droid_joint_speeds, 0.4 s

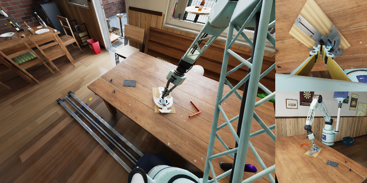R joints -22 48 109 21 40 25, 603 321 850, -33 12 -94, -35 -94 1, 6. Torso joints 155. Base. Head 34 53. Camera 41 252 1576, 50 34 -80, 56 -83 0

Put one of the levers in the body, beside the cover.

[0.18, -0.08, 0.33, 0.37, -0.58, 0.49, 1.00, 0.000, 0.000, 0.000, 0.000, 0.00, 0.00]
